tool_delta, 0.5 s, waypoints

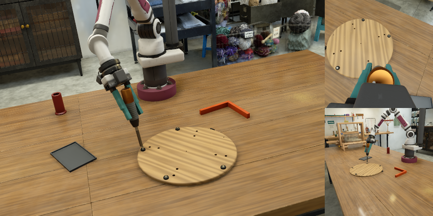R -138 492 967, 38 82 -43, -76 1 -65, 32. Camera 634, -5 45 89, 99 10 0

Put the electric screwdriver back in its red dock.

R502500495500500500468
